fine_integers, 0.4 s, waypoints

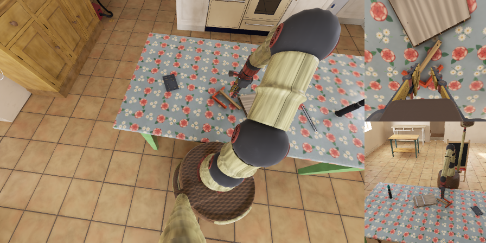R 449 -328 864, 6 3 -100, -87 49 -4, 32. Base. Camera 32 169 1644, 38 -13 -91, -31 -95 0
44904,-32792,86394,-15594,26481,-154,3199,0,0,0

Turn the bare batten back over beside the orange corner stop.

41328,-34711,85916,-9025,29314,102,3200,2,4,0
